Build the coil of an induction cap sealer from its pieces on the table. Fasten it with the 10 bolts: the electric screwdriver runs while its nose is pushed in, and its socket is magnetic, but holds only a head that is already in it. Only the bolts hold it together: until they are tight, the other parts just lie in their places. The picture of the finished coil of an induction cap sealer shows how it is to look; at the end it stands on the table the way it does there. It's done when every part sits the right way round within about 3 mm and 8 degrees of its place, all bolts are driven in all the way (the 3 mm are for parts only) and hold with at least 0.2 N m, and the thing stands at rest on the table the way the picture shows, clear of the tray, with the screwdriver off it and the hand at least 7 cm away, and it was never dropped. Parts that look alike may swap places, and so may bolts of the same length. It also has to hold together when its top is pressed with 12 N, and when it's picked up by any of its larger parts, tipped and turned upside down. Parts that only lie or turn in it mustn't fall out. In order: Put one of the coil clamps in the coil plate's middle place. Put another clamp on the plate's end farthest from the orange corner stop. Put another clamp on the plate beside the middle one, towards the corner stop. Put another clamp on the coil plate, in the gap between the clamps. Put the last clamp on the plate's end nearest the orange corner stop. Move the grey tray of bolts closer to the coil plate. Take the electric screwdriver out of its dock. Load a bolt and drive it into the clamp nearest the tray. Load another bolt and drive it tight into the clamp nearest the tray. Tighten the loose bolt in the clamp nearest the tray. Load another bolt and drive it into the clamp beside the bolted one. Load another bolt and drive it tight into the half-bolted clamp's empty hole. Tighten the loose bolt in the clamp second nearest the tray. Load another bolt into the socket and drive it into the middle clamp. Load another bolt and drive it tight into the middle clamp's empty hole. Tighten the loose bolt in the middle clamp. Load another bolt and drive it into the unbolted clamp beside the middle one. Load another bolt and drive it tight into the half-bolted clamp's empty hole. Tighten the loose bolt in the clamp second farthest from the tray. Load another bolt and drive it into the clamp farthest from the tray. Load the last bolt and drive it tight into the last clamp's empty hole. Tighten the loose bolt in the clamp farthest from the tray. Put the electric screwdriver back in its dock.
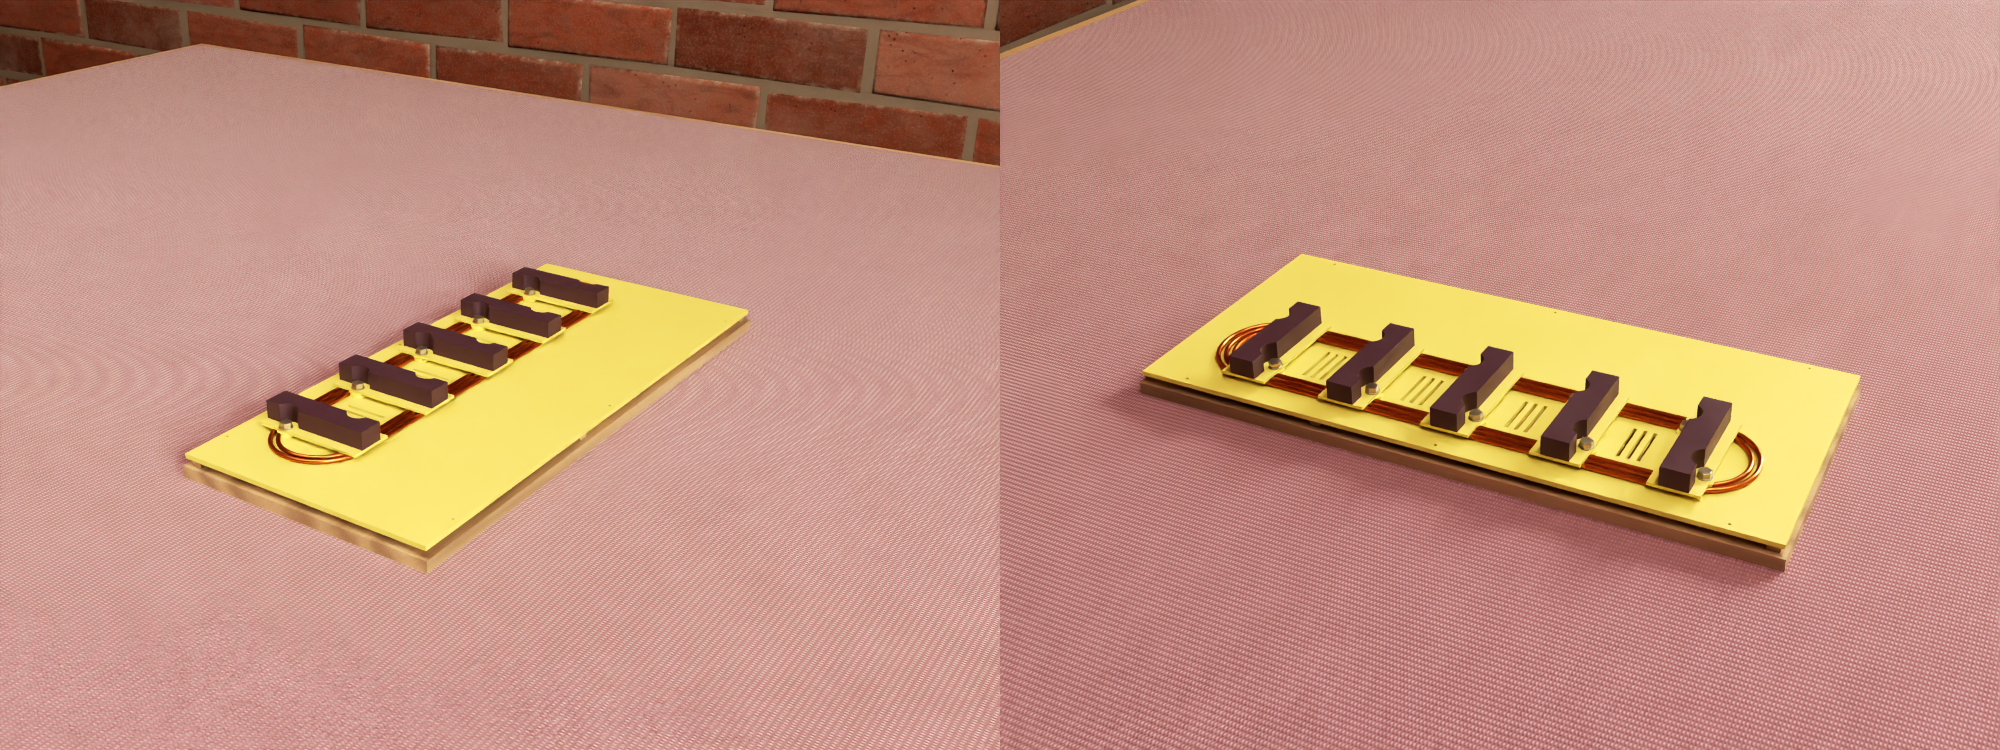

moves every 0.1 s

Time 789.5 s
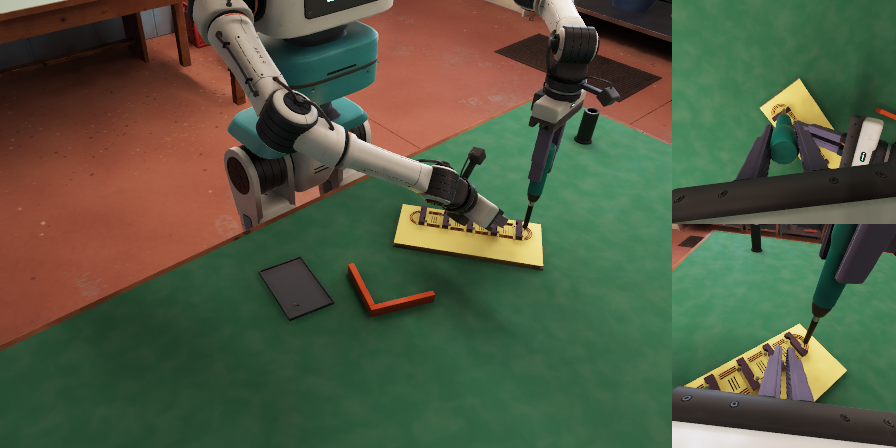C540 R596705501562565544557500418008e486628469 L608673498499600499435499424035e611605574

R503510501
R501509501
R500507500
R500504500
R500503500
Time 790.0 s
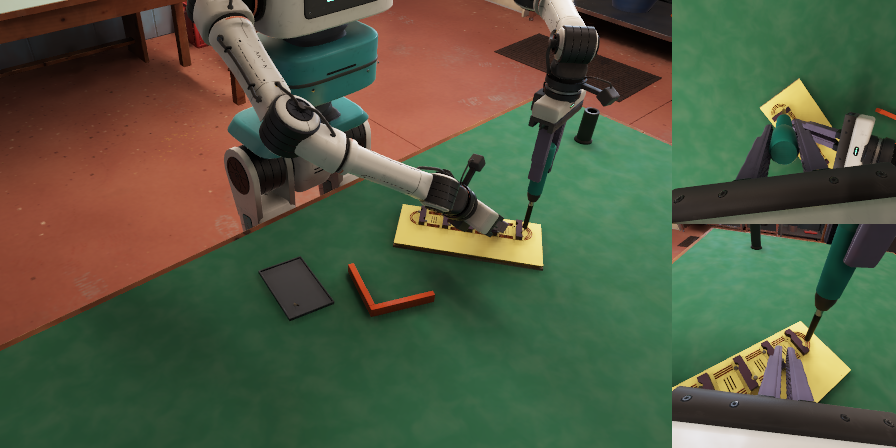C540 R597708502563564544558500418008e487632471 L608673498499600499435499424035e611605574

L500500500
hold
hold
hold
hold
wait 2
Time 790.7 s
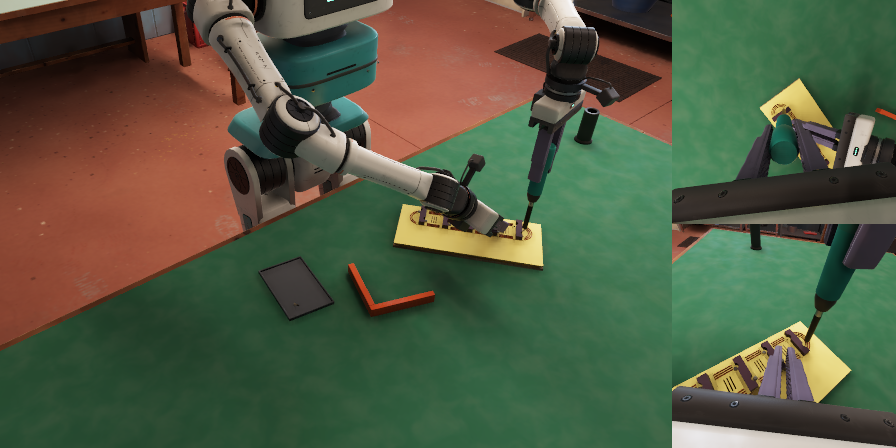C540 R597708502563564544557500418008e487632471 L608673498499600499436499424035e611605574

hold
hold
hold
hold
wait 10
L500500500
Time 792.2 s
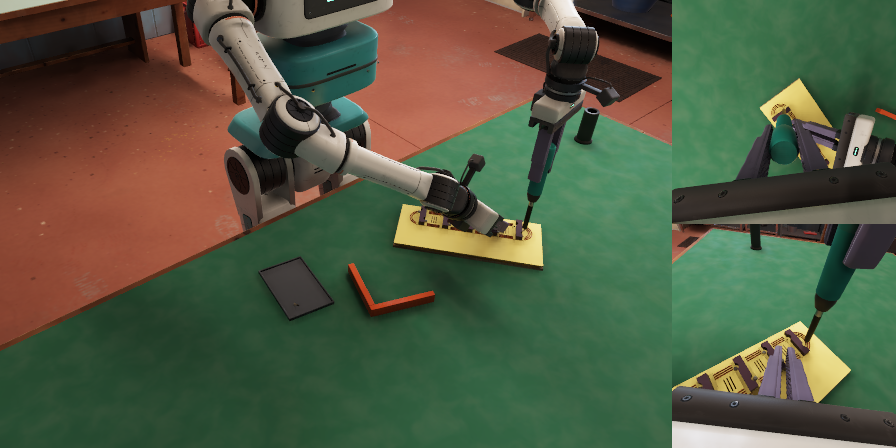C540 R597708502563564544557500418008e487632471 L608673498499600499435499424035e611605574

L500502500
L501504500
L501506499
L500506499
L500505500
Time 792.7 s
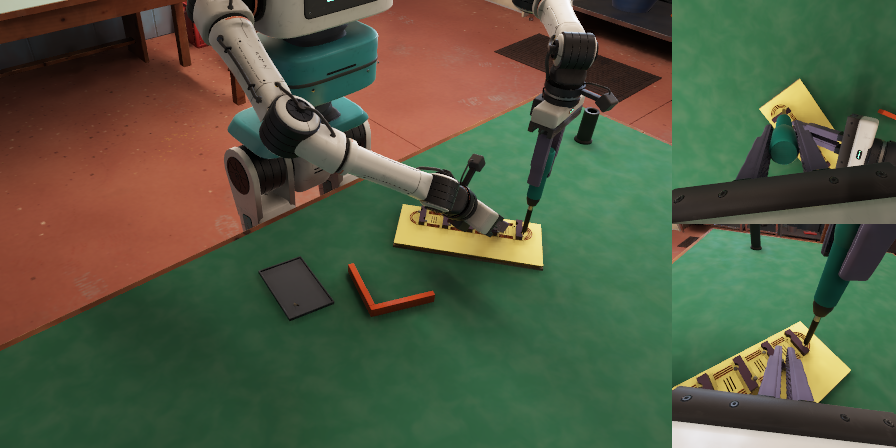C540 R597708502563564544557500418008e487632471 L608676498499600499436499424035e611606573

L500503500
L500502500
L500502500
hold
hold
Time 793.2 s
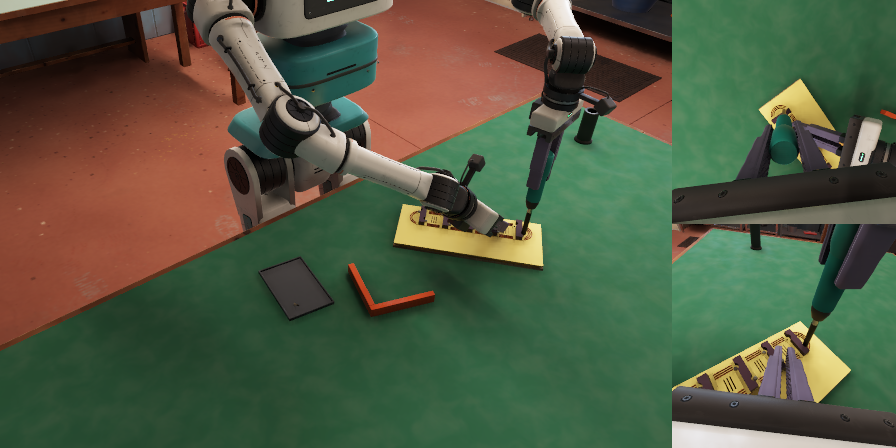C540 R597708502563564544557500418008e487632471 L608678498499600499436499424035e611607574

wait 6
L500500500
L500501500
hold
L500501500
hold
L501501501
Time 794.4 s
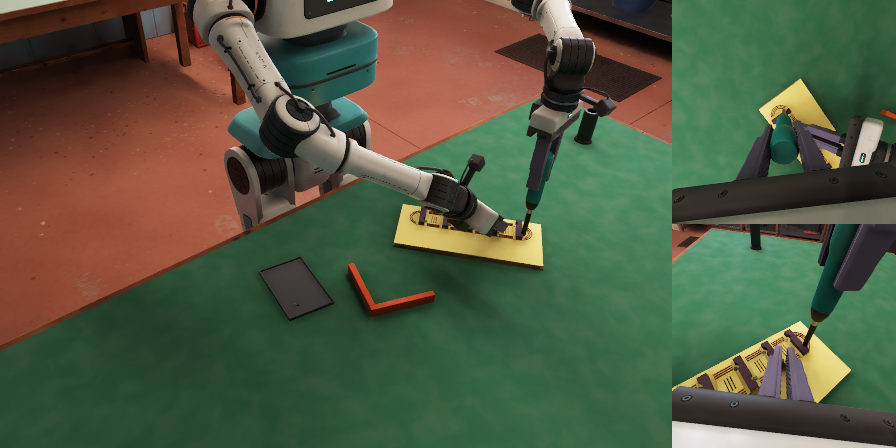C540 R597708502563564544557500418008e487632471 L608678498499600499436499424035e611607574

hold
L501501502
L501501502
hold
hold
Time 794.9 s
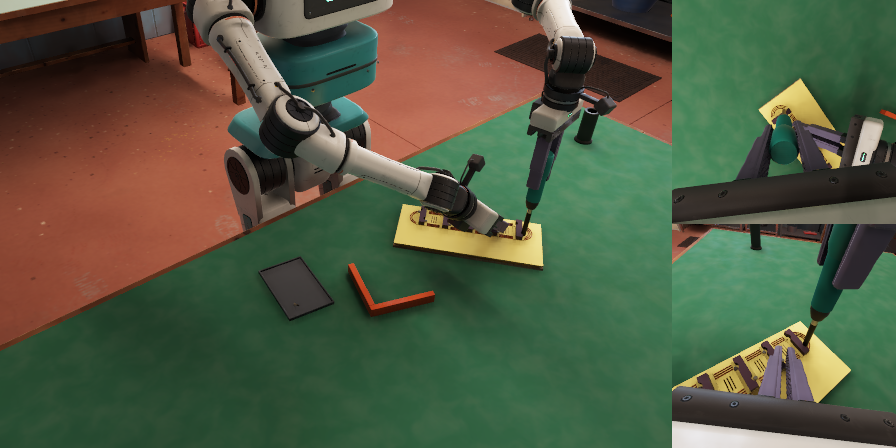C540 R597708502563564544557500418008e487632471 L609678498499600498436498424035e611607575

L500501500
L500501499
hold
L500501500
hold
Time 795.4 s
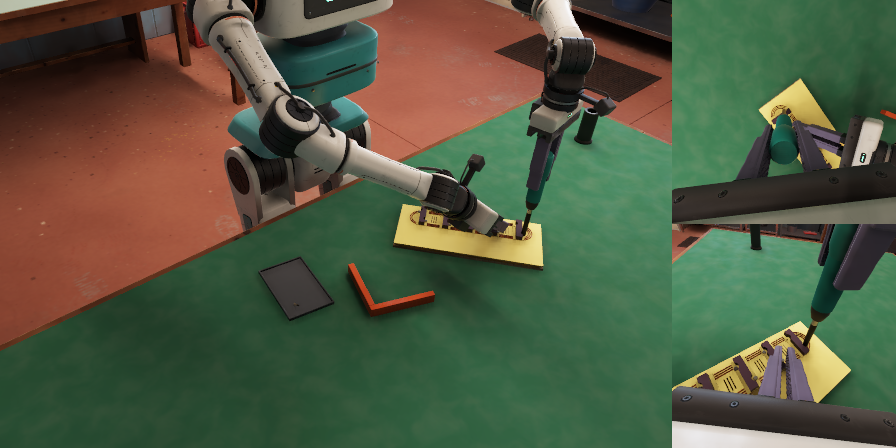C540 R597708502563564544557500418008e487632471 L608678498499600499436499424035e611607574

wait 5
L500502500
L500503500
R499503499 L500504500
L501504500
L501505500
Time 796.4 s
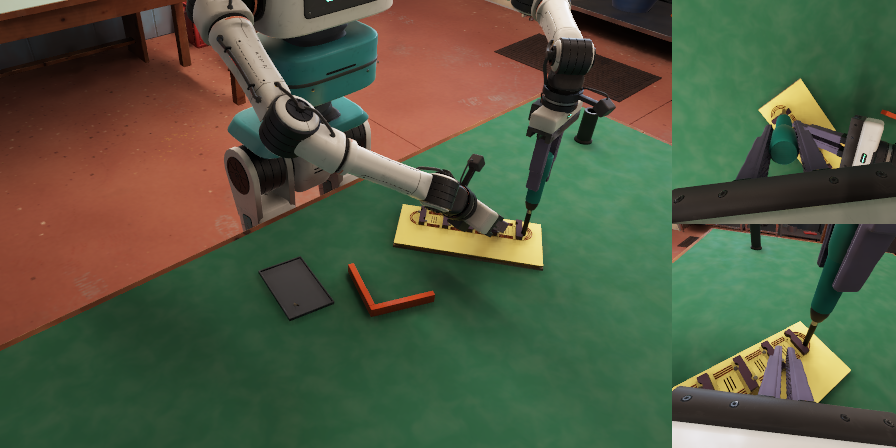C540 R597708502563564544557500418008e487632471 L608679498499600499436499424035e611608574

hold
L500504500
hold
hold
hold
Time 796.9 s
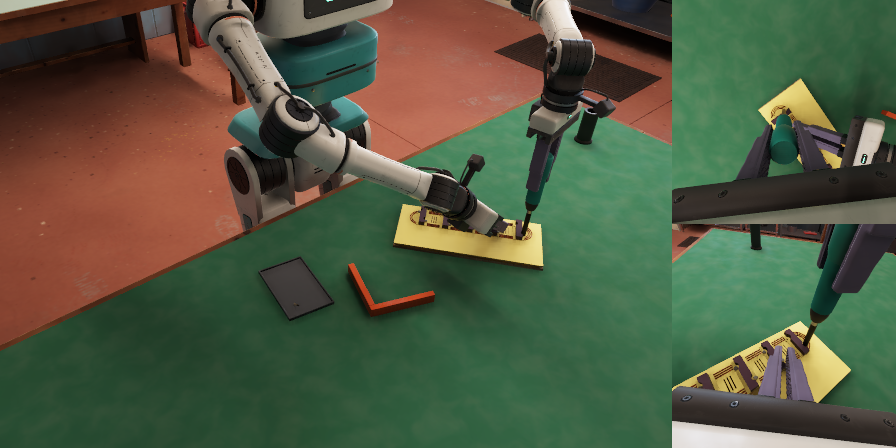C540 R597708502563564544557500418008e487632471 L608679498499600499436499424035e611608574

hold
hold
hold
L500503500
L500502500
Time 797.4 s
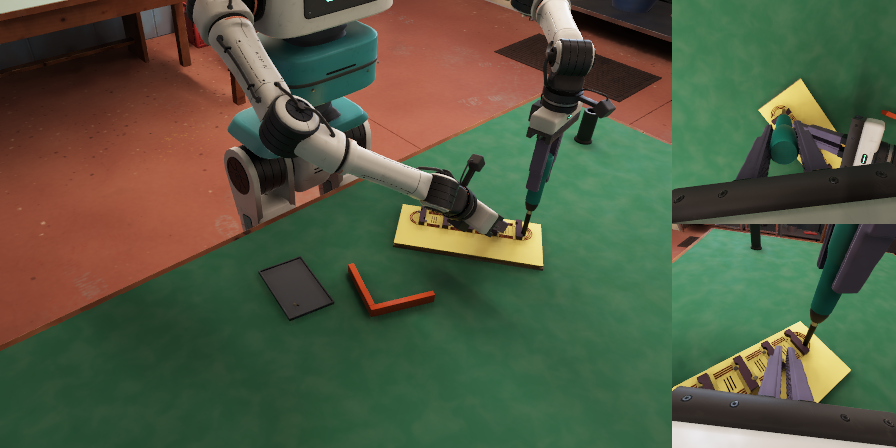C540 R597708502563564544557500418008e487632471 L608679498499600499436499423035e611608574

L500501500
L500500500
hold
L500500500
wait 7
L500499500
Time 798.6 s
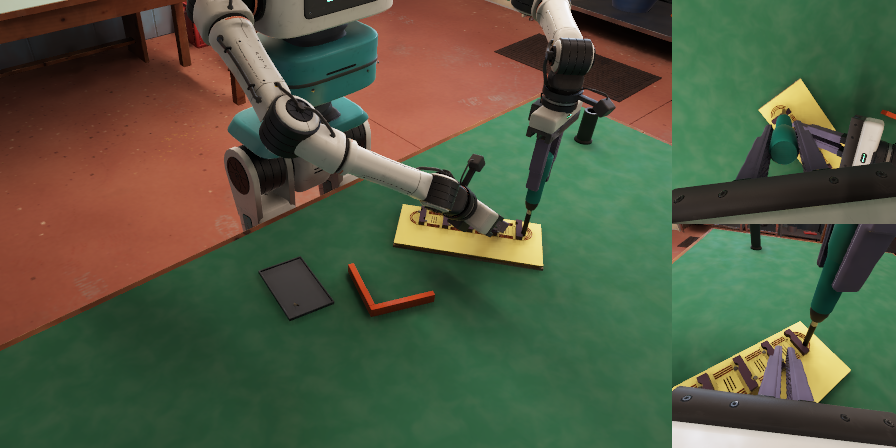C540 R597708502563564544557500418008e487632471 L608679498499600499436499424035e611607574

L500497500
L501495500
L501492500
L501490500
L500492499
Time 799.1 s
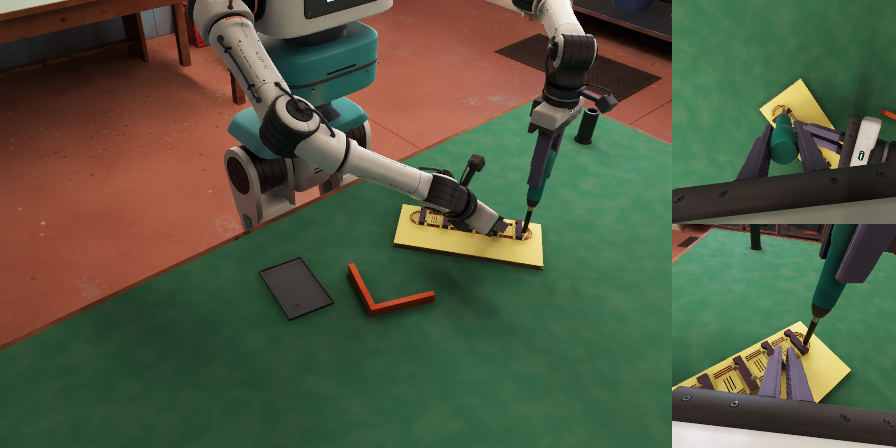C540 R597708502563564544557500418008e487632471 L609676498499600499436499424035e611606574

L500492499
L500493500
L501495500
L501497500
hold
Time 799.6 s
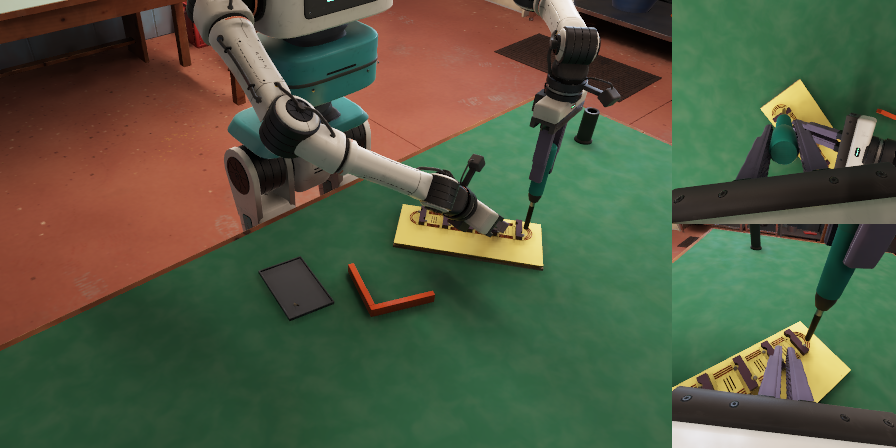C540 R597708502563564544557500418008e487632471 L609673498499600499436499424035e611605574

hold
hold
hold
hold
hold
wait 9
